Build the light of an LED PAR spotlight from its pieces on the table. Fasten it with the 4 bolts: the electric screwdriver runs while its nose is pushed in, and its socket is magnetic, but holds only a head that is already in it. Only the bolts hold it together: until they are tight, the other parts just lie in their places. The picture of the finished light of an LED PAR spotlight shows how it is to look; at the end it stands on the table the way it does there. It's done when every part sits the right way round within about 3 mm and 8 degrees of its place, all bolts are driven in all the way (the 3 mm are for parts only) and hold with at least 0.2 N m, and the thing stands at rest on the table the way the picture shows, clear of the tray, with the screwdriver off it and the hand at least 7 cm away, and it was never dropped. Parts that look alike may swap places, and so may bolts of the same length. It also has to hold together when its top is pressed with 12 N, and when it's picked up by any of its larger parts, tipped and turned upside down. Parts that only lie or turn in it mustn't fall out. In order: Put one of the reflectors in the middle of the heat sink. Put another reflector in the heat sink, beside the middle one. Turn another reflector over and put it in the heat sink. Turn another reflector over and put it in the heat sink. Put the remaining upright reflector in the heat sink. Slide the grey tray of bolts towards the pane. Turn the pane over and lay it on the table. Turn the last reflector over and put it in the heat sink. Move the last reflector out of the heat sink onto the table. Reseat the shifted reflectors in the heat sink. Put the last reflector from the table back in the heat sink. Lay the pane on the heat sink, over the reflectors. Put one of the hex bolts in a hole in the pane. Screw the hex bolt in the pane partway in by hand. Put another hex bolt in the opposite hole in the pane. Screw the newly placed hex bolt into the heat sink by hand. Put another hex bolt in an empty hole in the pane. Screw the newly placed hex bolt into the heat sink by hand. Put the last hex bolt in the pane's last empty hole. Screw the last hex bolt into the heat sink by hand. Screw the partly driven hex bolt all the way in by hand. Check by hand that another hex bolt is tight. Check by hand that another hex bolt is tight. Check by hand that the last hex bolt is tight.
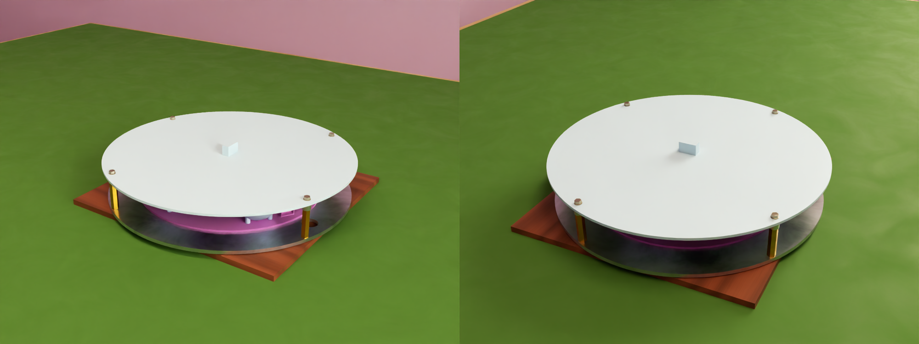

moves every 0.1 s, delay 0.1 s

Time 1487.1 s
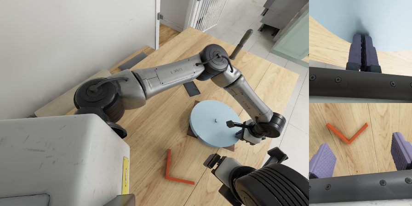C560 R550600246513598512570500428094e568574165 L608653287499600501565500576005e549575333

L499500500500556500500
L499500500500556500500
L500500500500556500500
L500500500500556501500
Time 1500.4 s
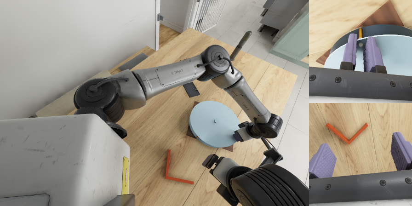C560 R550602246513598512570500428094e568575165 L608655286500600499404500472015e550575332

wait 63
L500496500
L499487501500501500500
L497479506499505498508
L492478518498515494500
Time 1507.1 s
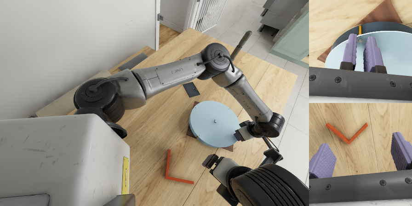C560 R550602246513598512570500428094e568575165 L608651287501600498403501475015e548572334

L487481530497523491500
L483483536496527490500
L483484536495528490500
L484485535495529489500
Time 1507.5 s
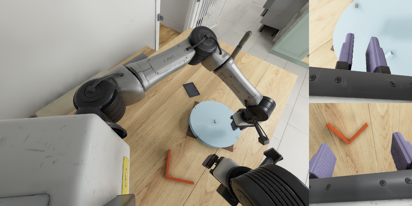C560 R550602246513598512570500428094e568575165 L602643300513599490401514510023e536567352

L485486535496529488500
L486487534498528487500
L485487534500527486500
L484486534501527485500e458497528
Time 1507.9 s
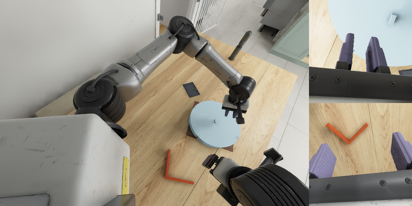C560 R550602246513598512570500428094e568575165 L595637315524595479417532547023e519568367

L484485535501527484500
L485486535501527484500
L484493534502526484500
L484503533503525483500
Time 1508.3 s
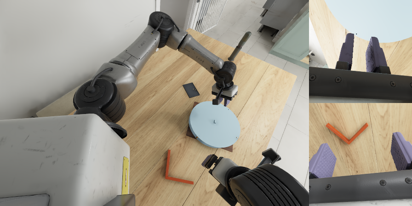C560 R550603246513598512570500428094e568576165 L589633329536588469450546573023e501569376

L484513533505524481500
L485518533506524480500
L485519532506523480500
L486518531505522481500
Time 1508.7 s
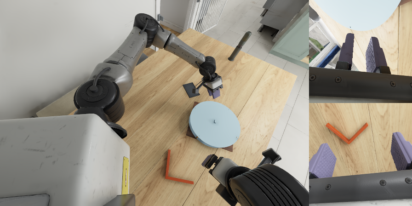C560 R550603246513598512570500428094e568576165 L583640343547579460491549587023e487573381

L486518529505521482500e477514504
L487517528507519481500
L486517528508517480500e480514502
L487515529509516480500
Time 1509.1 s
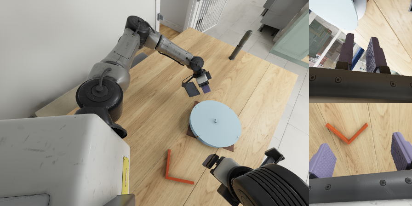C560 R550601246513598512570500428094e568574165 L577644355555569453527539588023e479576382

L487516528509516480500e487513500
L488515527509516479500
L487517528509516480500e493515498
L488515526508514481500
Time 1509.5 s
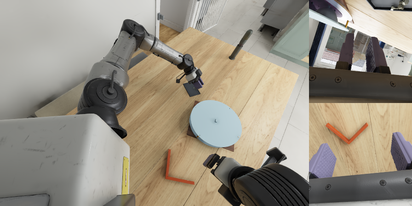C560 R550600246513598512570500428094e568574165 L572650366562558447554517582023e474580382

L489516522506512484500
L492515515505508489500
L497510507503504494500
L499507503501502497500
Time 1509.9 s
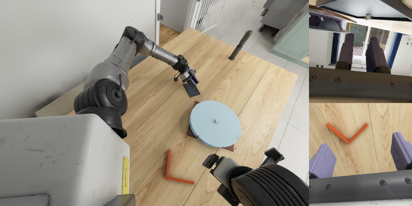C560 R550601246513598512570500428094e568575165 L569656373565551443565501576023e474586381

L499506501
L500505500
L501504500
L500503500
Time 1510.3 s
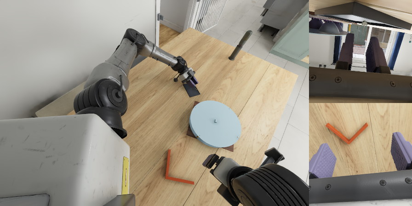C560 R550601246513598512570500428094e568574165 L569658373565550443566500575023e475588381

hold
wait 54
L500500500500500500488
L501503499500502500500
L502506498501503500500
